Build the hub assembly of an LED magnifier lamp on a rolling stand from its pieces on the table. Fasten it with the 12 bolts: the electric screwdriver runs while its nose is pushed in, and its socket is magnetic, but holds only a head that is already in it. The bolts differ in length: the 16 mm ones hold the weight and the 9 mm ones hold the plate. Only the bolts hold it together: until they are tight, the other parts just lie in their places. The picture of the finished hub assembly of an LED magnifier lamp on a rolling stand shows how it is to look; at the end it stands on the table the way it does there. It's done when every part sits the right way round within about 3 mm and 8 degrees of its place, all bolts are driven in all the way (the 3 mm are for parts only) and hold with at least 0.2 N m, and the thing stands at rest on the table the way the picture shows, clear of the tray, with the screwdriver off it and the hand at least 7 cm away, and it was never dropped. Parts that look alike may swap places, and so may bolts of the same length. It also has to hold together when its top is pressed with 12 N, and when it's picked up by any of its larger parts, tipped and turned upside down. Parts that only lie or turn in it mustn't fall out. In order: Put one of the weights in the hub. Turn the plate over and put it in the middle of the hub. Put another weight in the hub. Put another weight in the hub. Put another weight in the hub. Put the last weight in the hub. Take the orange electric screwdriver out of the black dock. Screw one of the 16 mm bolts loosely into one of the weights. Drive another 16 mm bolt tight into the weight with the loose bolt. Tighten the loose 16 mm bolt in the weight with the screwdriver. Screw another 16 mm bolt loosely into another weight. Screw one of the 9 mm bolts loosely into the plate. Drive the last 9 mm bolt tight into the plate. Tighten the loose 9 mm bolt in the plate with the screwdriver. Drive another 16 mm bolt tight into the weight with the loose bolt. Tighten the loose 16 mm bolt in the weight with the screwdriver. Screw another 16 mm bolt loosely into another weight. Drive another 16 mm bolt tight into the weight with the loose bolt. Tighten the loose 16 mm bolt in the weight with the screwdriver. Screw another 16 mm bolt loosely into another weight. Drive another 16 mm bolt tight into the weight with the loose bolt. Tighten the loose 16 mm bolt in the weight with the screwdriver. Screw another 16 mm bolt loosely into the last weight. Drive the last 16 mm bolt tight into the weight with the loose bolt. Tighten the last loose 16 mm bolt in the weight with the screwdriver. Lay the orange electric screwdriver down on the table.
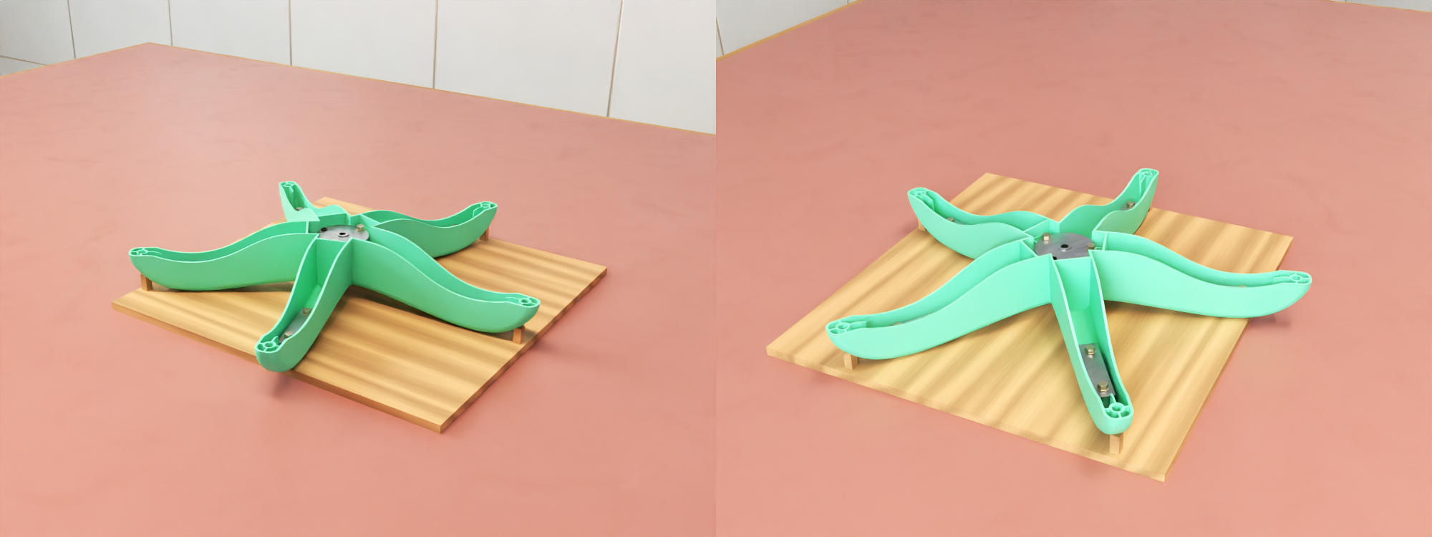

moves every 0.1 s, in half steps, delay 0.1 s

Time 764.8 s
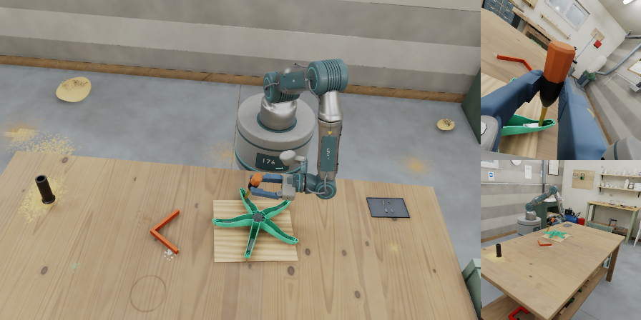C545 R525777510401507511508466594031e578685539

R503476499
R501472498
R499472502496500500500
R496474507486500496500
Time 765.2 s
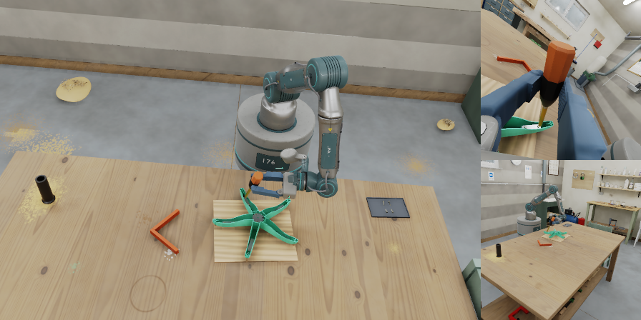C545 R525774509401507511508466594031e578683541

R493476512479500492500
R491482516475500491500
R491490516474500490500
R493496514474500489500
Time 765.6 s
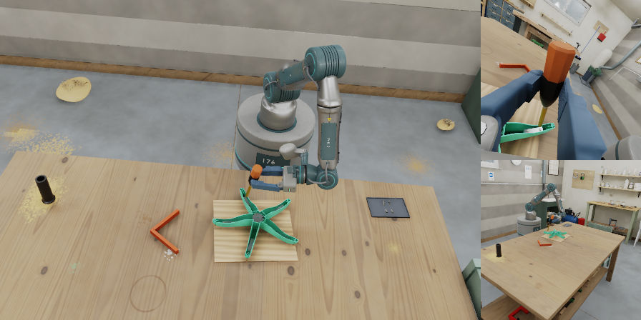C545 R524769511401513509506478597031e576677547

R492498515476502490500
R491504515475502490500
R493506513479500492500
hold
